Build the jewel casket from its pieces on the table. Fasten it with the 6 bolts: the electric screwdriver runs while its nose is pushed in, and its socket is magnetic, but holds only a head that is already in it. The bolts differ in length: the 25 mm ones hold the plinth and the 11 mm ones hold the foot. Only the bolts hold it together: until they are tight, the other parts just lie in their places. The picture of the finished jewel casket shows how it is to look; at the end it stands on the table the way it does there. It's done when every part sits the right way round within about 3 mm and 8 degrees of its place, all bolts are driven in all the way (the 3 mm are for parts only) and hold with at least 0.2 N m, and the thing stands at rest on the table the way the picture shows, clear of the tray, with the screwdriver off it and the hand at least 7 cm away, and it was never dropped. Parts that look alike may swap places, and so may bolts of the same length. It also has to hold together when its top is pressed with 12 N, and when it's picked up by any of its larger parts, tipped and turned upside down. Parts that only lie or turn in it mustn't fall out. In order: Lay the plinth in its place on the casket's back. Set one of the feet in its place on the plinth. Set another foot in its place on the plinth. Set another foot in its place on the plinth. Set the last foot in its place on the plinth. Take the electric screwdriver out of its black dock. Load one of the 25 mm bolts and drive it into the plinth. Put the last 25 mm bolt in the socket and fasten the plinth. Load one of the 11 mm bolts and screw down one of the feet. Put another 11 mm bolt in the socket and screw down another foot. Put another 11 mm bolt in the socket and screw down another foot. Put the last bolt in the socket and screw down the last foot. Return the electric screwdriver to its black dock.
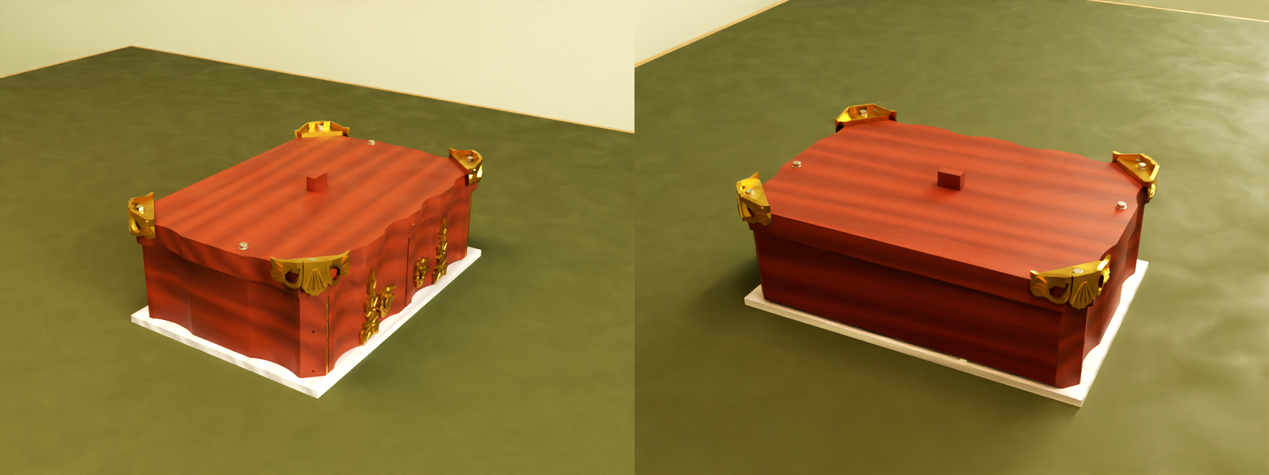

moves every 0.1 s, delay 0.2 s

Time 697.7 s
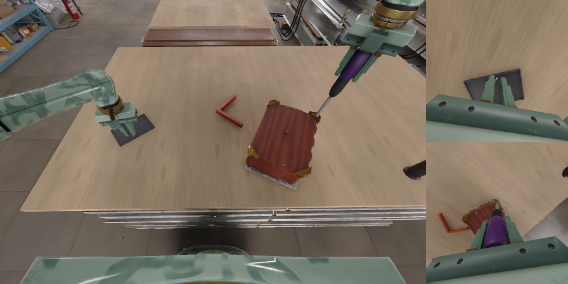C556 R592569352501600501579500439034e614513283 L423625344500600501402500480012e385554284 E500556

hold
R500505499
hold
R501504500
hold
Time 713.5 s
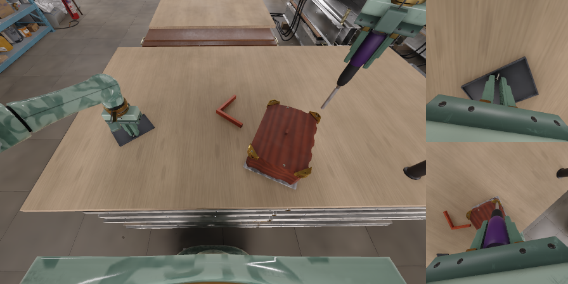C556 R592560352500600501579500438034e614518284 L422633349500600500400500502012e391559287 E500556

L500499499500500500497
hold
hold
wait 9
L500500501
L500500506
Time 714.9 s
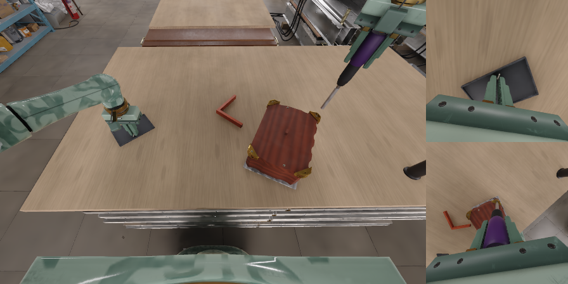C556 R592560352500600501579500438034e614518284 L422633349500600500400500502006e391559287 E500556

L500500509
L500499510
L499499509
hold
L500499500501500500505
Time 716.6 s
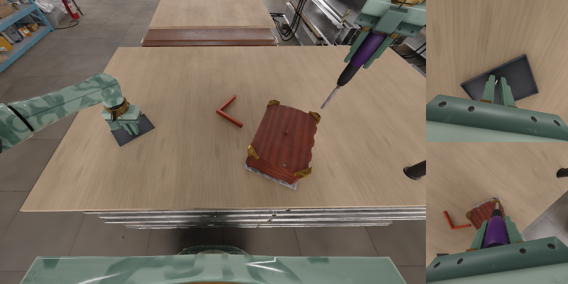C556 R593560352500600501579500438034e614518284 L422633350500600501400500502011e391559287 E500556

hold
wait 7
L500500499500500500497
hold
hold
hold
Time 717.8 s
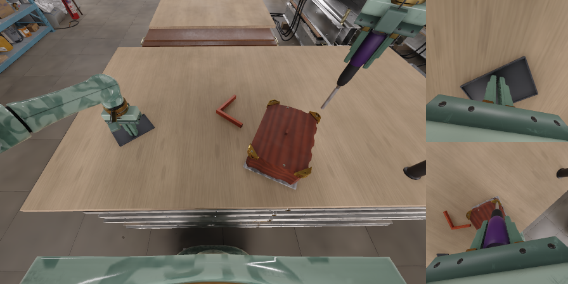C556 R593560352500600501579500438034e614518284 L422633350500600500400500502006e391559286 E500556

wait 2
L500500500500500500504
L500500500500500500504
L501500501500500500497
L500500503
hold
L500501502
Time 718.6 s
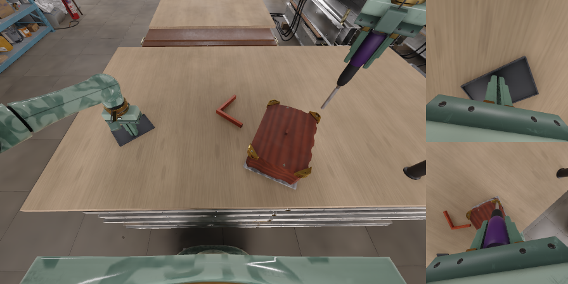C556 R592560352500600501579500438034e614518284 L422633350500600500400500502004e391559287 E500556

L500501501500500500497
hold
hold
hold
hold
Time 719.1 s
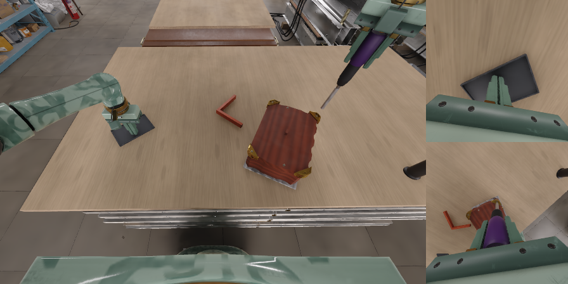C556 R592560352500600501579500438034e614518284 L422633351500600500400500502002e392559287 E500556

L500501499500500500504
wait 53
L500498499
L500487499501500499500
R497498499500498500500 L502474500504501498500
R486497497500492500500 L511464498510504495500
R474496495500486500500 L520460496515507492500
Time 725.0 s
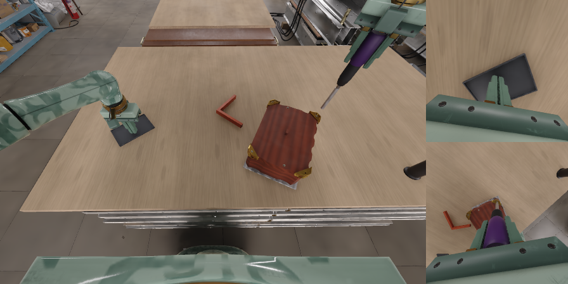C556 R592560352500600501580500439034e614518284 L422627351502600503400502502002e389557286 E500556

R464494494500481500500 L527461496518507491500
R459494494500477500500 L532467495519507490500
R456494495500475500500 L540477494519508491500
R454494495500475500500 L546487492520508492500
R453495494500475500500 L547494490521507492500
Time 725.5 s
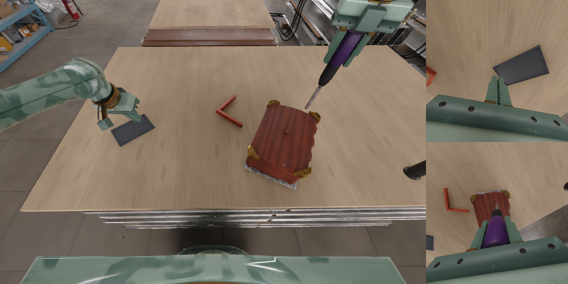C556 R573557349500600501596500473034e609516288 L438609349519592534403513518002e379554276 E500556

R453495494500475501500 L546496489520506492500
R452495493500475501500 L546497489521506493500
R452495492500475500500 L545498489521506494500
R453496492500475500500 L546497488521506494500
R453497493500475500500 L548496487521505494500
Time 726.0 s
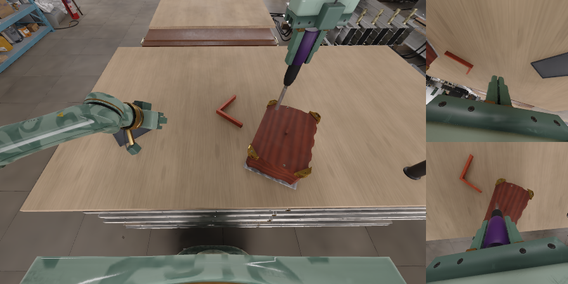C556 R549556347500600500599500517034e599515295 L461607344534572560407515534002e380562274 E500556

R454496494501475500500 L548495487521504494500
R456494494501475501500 L546495489521504494500
R456494494500475501500e466506512 L546497489522504495500
R456497495500475500500 L545499491522503496500
R459500495501477500500 L539501499520502496500e532528494
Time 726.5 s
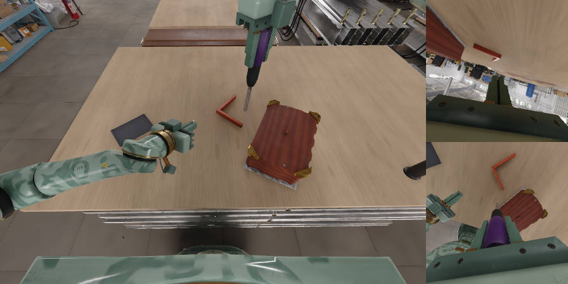C556 R523554343499600500579500561034e583515302 L487604338547540579412509547002e391581272 E500556

R467503494501481500500 L530502506516501497500
R481508496500487500500 L520503510510501498500
R493511499500493501500 L511504511
R499508500 L505503509
R500504498500499500500 L503501506
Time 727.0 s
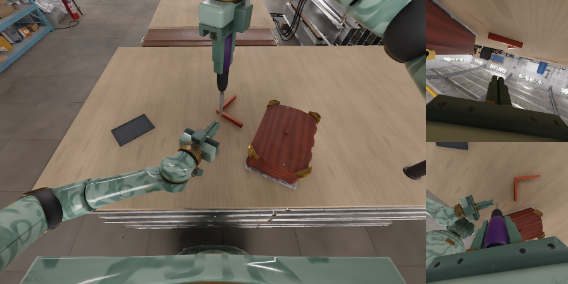C556 R506556341500600500553500585034e567519306 L504605340550514585414500551002e407595270 E500556

R499502498 L502500503
R499501499 L501501502
R500500500
hold
hold
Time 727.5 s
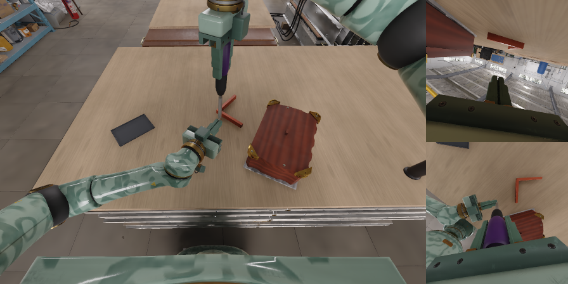C556 R506559341499600500551500586034e567522306 L506605342550514585414499551002e409595271 E500556

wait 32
R499499500500499500500
R498501500
R498502499
R499503499
R500502499
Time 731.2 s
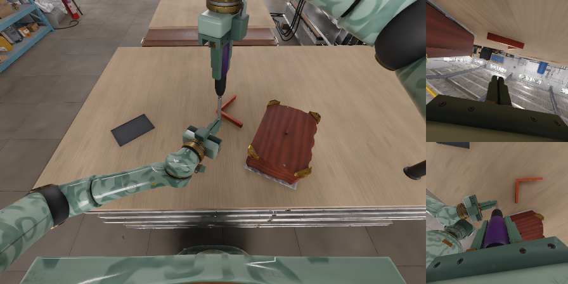C556 R505560342499600500550500586034e566523307 L506606342550514585414499551002e409595271 E500556

R501501499
R501501499
hold
R500500499
R500501499
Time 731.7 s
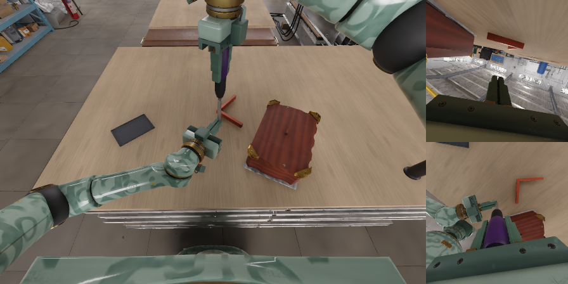C556 R505562341499600500550500586034e567524307 L506605342550514585414499551002e409595271 E500556

hold
R499501499
R499502499
R500503499
R501504499
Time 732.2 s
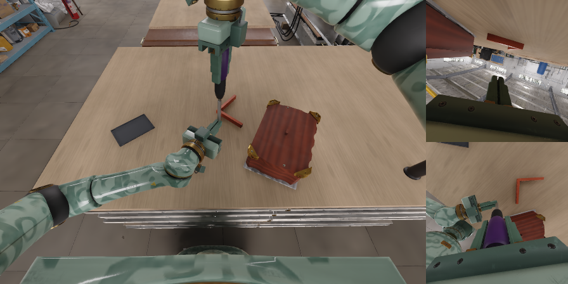C556 R505562341500600500550500586034e567524307 L506606342550514585414500551002e409595271 E500556

R501504499
hold
hold
hold
L500497500502500499500
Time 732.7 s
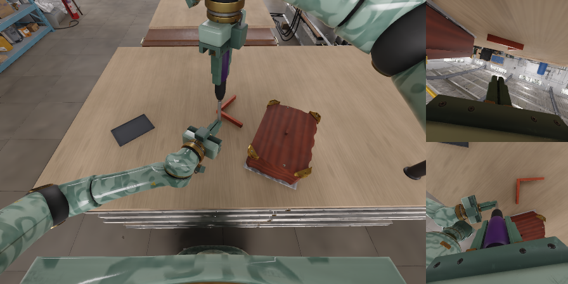C556 R505563341499600500550500586034e567525307 L506606342550515585414500551002e409594272 E500556

L500497500505500497500
R500502499 L500497500508500496500
L500498500509499495500
L501498500507500495500
L501498499504500498500
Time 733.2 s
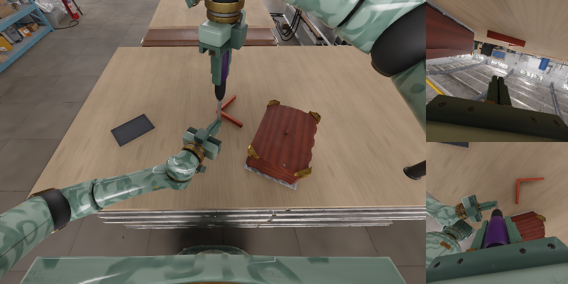C556 R505563341499600500550500586034e567525307 L506606343551506586414499551002e410596270 E500556

R500501499
R500499499
R500498499 L500498500501500499500
R500497499
R499497498
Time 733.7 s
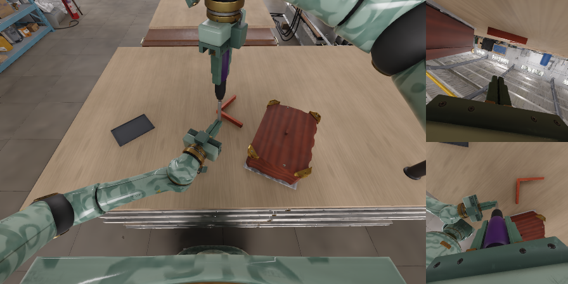C556 R505563341499600500550500586034e567525307 L506606343551501586414499551002e411598267 E500556

hold
hold
R500498499
hold
L500500499
hold
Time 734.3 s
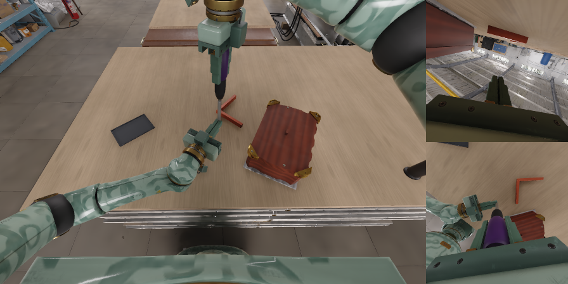C556 R505563341500600501550500586034e567524307 L506605343551499586414500551002e411598267 E500556

hold
hold
hold
hold
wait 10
L500500500500500500518
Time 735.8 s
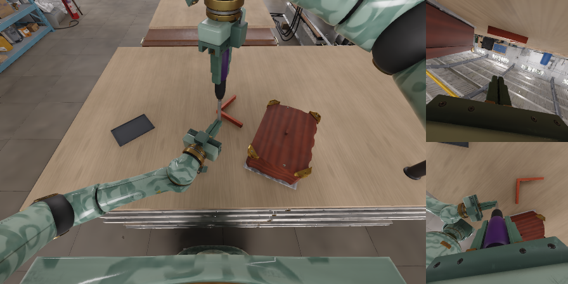C556 R505562341499600500550500586034e567524307 L506605342551500586414500551002e411598267 E500556

hold
hold
L500499499
hold
hold
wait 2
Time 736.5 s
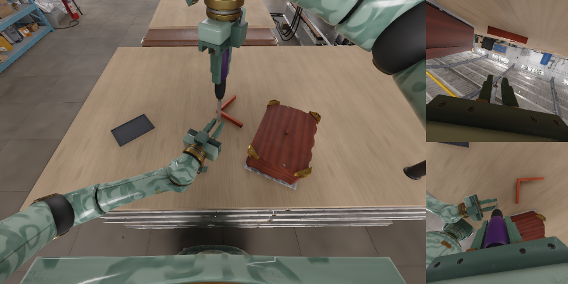C556 R505562341499600500550500586034e567524307 L506606343551500586414500551020e411598267 E500556

hold
hold
hold
hold
hold
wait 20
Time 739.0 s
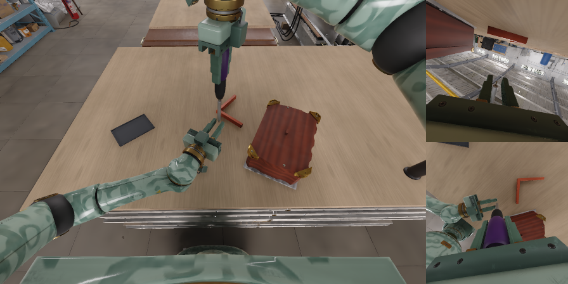C556 R505562341499600500550500586034e567524307 L506606343551500586414500551020e411598267 E500556

hold
L499500497
L494503487499500501500
L486505479497500502500
L475502480490500506500
R502497498500498500500 L467497485483500510500
R509490492500489500500 L461491489479500512500
R517481485500479500500 L457488492478500513500
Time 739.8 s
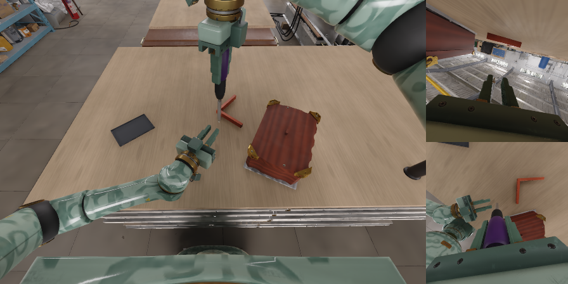C556 R505562341499600500550500586034e567524307 L499607336550509586414499551020e403596264 E500556

R525476481500471500500 L456485494478500513500
R530476480500466499500 L455484494479500513500
R535483478500463499500e536492489 L454484494479500513500
R537490474500462500500e541492486 L453484494478500513500
R538497471499462500500e542495483 L454484493478500513500
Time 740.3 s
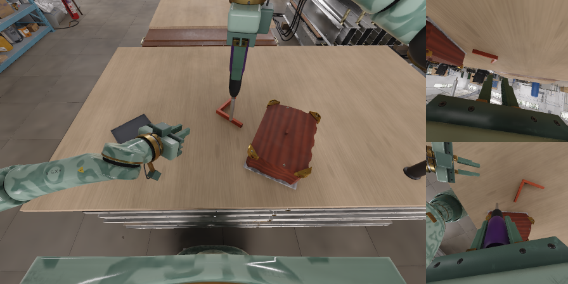C556 R515554334499600500510500599034e578521305 L476601331543552574414499551020e383573268 E500556

R539501471499462499500e541497480 L454484493478500512500
R538499470500462499500e540496477 L453482493478500512500
R538498470499462499500e539497475 L454482491478500513500
R539497470499462499500e538496471 L454480491477500513500
R539497470499462500500e538497467 L455480491478500513500
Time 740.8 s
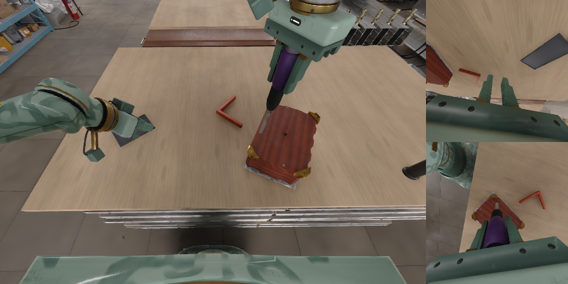C556 R538552318500600500436500577034e605520292 L447593327525587542414500551020e371546267 E500556

R539499470499462500500e536501465 L457481490480500512500
R538504471499463500500e533505464 L463484491482500510500e501489506
R533509474500465500500 L473488495487500507500
R527514479499469500500e523512470 L483493498491500505500
R517514487499479499500 L491494500495499504500
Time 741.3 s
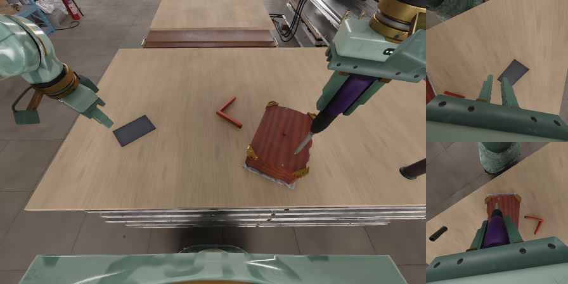C555 R559554302500600500401500516034e624523274 L425584322506600508414501552020e371538268 E500556

R508513492500488499500 L495497498497499503500
R503509497500494500500 L496499499
R500505500500497500500 L497499501499500501500
R500503499
R500501499
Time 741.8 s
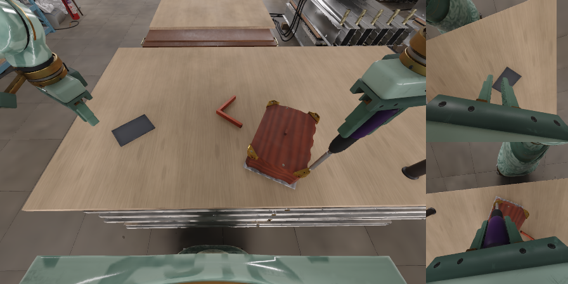C556 R566561297501600500401501486034e628527267 L421582322501600500414501551020e372536269 E500556

L500499499
hold
hold
hold
hold
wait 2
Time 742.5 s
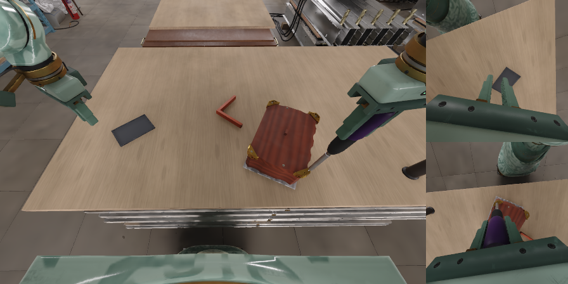C556 R566562297501600500401501486034e628527267 L420582322500600500414500551020e372536269 E500556

hold
hold
hold
hold
hold
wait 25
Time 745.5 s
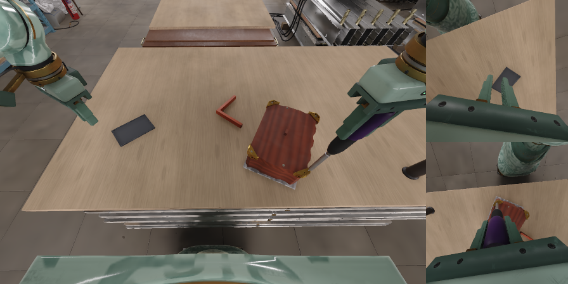C556 R566562297501600500401501486034e628527267 L420582322500600500414500551020e372536269 E500556

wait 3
R500500500
R500503500
R499504500
R499504500
R499504500
R499504499
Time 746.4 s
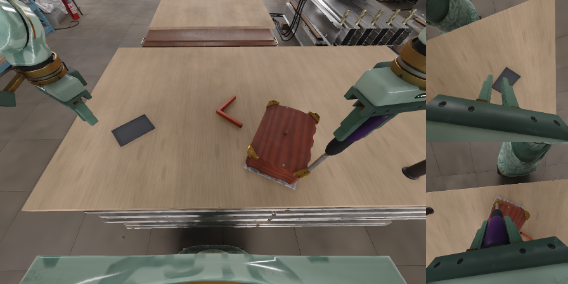C556 R565564297501600500401501486034e628528268 L420582322500600500414500551020e372536269 E500556

R499503499
R500503499
R500503499
R500501500
hold
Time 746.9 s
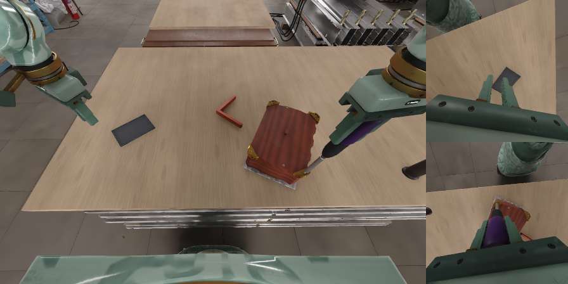C556 R565567297501600500401501486034e629530268 L420582322500600500414500551020e372536269 E500556

R501499499
hold
hold
R500500499
hold
